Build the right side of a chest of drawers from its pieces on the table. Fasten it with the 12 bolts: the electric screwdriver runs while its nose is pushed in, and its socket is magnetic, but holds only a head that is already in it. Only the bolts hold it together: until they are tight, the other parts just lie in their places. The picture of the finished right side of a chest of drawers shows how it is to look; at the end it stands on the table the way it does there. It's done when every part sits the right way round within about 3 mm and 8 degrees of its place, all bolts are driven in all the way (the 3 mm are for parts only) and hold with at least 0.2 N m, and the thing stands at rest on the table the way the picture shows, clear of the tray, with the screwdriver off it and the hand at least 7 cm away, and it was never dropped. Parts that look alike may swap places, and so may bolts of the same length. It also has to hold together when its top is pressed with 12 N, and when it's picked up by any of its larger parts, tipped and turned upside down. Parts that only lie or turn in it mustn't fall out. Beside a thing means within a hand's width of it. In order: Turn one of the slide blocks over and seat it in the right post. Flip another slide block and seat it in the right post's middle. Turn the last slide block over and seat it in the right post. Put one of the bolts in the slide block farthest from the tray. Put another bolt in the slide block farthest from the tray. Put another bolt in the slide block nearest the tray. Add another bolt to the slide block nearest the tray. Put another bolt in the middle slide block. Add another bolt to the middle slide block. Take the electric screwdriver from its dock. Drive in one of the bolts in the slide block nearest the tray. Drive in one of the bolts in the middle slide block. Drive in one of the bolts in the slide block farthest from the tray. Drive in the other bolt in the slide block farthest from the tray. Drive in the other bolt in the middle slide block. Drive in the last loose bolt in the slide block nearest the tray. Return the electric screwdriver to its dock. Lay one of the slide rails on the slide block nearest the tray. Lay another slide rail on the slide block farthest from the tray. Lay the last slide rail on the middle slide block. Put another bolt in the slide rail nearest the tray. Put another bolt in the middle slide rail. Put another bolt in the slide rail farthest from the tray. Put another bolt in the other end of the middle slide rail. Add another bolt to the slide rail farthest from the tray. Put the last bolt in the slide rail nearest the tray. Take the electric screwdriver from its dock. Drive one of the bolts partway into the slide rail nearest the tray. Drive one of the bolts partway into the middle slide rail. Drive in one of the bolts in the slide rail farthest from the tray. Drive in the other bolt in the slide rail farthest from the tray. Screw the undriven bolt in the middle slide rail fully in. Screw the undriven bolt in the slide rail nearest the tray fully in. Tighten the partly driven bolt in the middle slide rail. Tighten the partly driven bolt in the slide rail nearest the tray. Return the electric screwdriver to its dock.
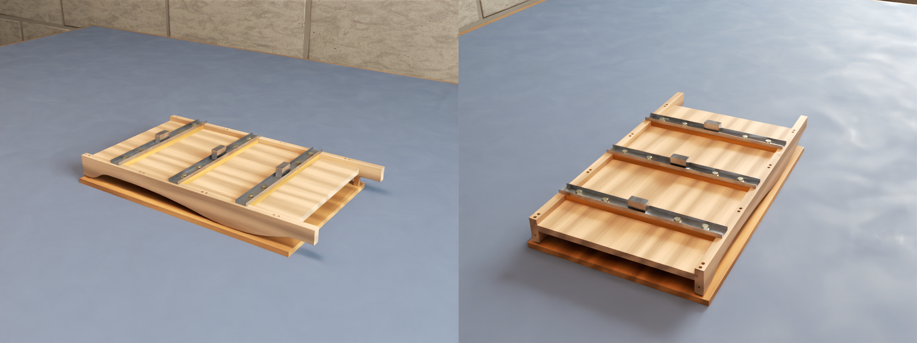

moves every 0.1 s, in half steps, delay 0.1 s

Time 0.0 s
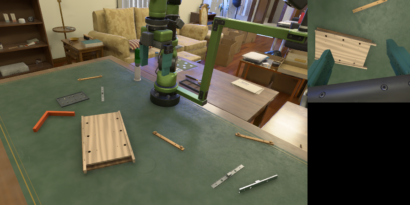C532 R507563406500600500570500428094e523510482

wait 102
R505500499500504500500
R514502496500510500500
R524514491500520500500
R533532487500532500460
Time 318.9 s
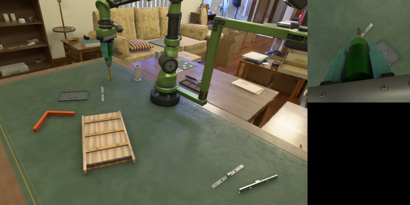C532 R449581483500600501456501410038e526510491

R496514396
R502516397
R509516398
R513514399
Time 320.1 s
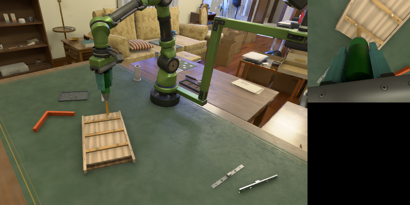C532 R459593426500600500456501410038e510512479

hold
hold
hold
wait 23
R503500502
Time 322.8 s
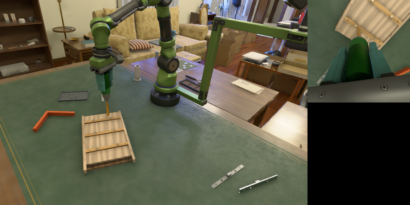C532 R459594426500600500457500410038e510512479

R510502503
R512506503
R512510503
R510512503
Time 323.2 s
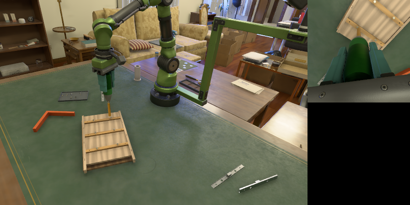C532 R461595427500600500457500410038e511512479

R505510503
R502508501
R502506501
R502508501
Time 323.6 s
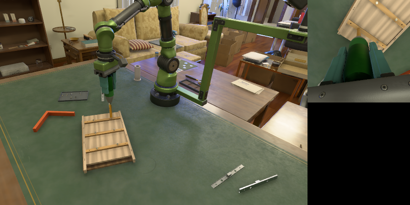C532 R462597427500600500457500410038e512512480

R502510501
R501510503
R501512503
hold
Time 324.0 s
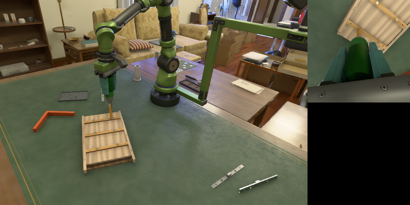C532 R462598427500600500457500410038e512512480

R502508501
R502510501
hold
hold
